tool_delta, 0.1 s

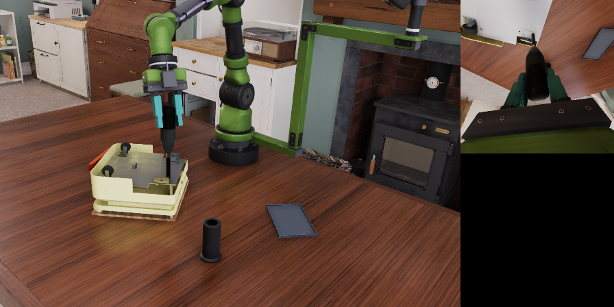R -128 356 989, 14 93 -33, 92 0 40, 37. Camera 1362, 2 40 92, 100 -5 0

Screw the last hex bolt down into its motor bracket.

R502500504500499500490
